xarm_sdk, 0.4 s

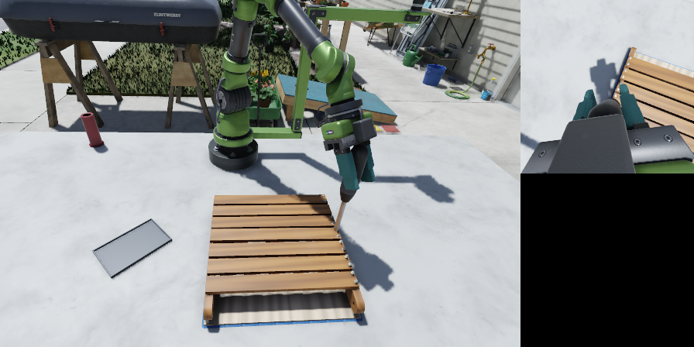R 412 252 217, 46 28 -84, 51 -86 0, 38. Camera 838 10 551, -80 8 -60, 7 100 5
arm.set_servo_cartesian([411.6, 251.7, 216.7, -179.8, -32.4, 30.6])
arm.set_gripper_position(344)

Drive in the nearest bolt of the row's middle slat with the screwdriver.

arm.set_servo_cartesian([411.9, 251.6, 211.4, -180.2, -32.2, 30.2])
arm.set_gripper_position(1)
